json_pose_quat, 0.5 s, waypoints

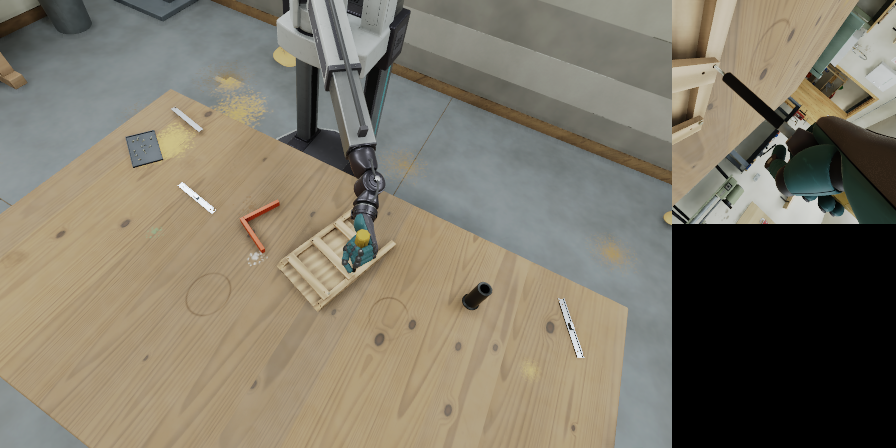R 753 496 152, 95 -30 -9, 29 94 -16, 0, tips 36 65 102, 19 31 74, 5 28 74, -9 26 68, -20 27 68. Base. Camera 1124 621 943, -50 -21 -84, -49 87 7
{"arm": {"position": [0.753, 0.496, 0.152], "rotation": [0.656, 0.054, 0.736, -0.157], "gripper": 0.000, "thumb": [0.036, 0.065, 0.102], "index": [0.019, 0.031, 0.074], "middle": [0.005, 0.028, 0.074], "ring": [-0.009, 0.026, 0.068], "little": [-0.020, 0.027, 0.068]}, "base": [0.000, 0.000, 0.000]}

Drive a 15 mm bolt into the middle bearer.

{"arm": {"position": [0.753, 0.496, 0.153], "rotation": [0.654, 0.054, 0.738, -0.157], "thumb": [0.034, 0.068, 0.101], "index": [0.020, 0.030, 0.068], "ring": [-0.008, 0.027, 0.058], "little": [-0.017, 0.028, 0.052]}}
